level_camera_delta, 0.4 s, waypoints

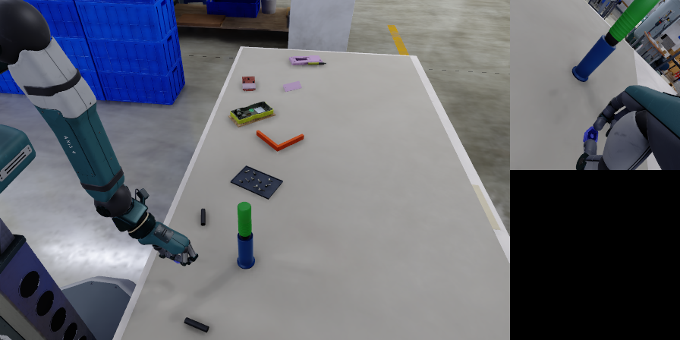R -194 745 498, 0 100 0, 96 0 -28, 9, tips 18 29 107, 18 62 108, 7 44 66. Base. Camera 1551, 0 66 75, 100 0 0

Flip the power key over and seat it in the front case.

R502490508500498500491t500502499i501496499m500500500 B500500500
